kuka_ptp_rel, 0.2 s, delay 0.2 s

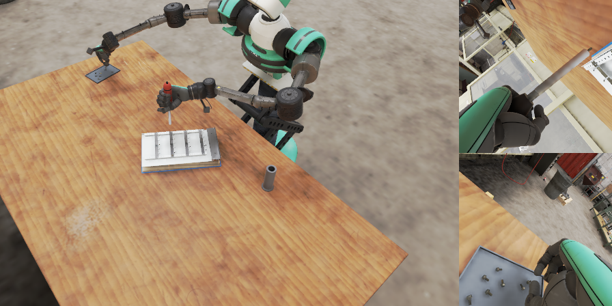R joints 84 55 -77 52 40 -82 91, 587 -614 40, -3 -9 -100, 2 -100 9, 1, tips 17 35 106, 18 59 108, 6 43 74, -10 40 66, -21 39 60. L joints 96 34 -98 106 -3 -44 0, 652 -8 188, 98 16 -10, -14 98 15, 0, tips 35 -63 103, 20 -37 68, 5 -36 69, -9 -32 64, -22 -30 62. Torso joints 178. Base. Camera 1183 938 1115, -48 -48 -74, -75 66 6

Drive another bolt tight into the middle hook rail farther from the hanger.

R: PTP_REL {A1 0.01, A2 0.01, A3 -0.01, A4 0.07, A5 -0.02, A6 -0.05, A7 0.03}
L: PTP_REL {A1 -0.02, A2 1.29, A3 0.10, A4 -0.27, A5 -0.11, A6 1.55, A7 -0.05}
